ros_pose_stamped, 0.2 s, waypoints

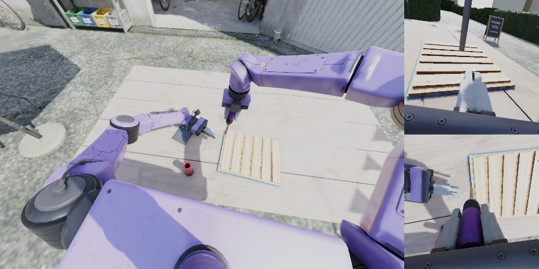R 492 -24 1014, 0 0 -100, 7 -100 0, 31. L 485 31 836, -34 -93 -12, -94 34 0, 2. Base. Camera 116 15 1468, 49 11 -86, 22 -97 0
right_pose: {position: {x: 0.4917, y: -0.0235, z: 1.0142}, orientation: {x: 0.999, y: 0.036, z: -0.001, w: 0.001}}
right_gripper: {position: 0.0307}
left_pose: {position: {x: 0.4847, y: 0.0313, z: 0.8356}, orientation: {x: 0.429, y: -0.612, z: 0.381, w: 0.545}}
left_gripper: {position: 0.0018}
base: {forward: 0.0000, left: 0.0000, turn_left: 0.000}

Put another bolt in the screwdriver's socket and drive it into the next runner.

right_pose: {position: {x: 0.4802, y: 0.0139, z: 1.0290}, orientation: {x: 0.999, y: 0.036, z: -0.001, w: 0.000}}
right_gripper: {position: 0.0208}
left_pose: {position: {x: 0.4844, y: 0.0312, z: 0.8359}, orientation: {x: 0.429, y: -0.612, z: 0.381, w: 0.545}}
left_gripper: {position: 0.0000}
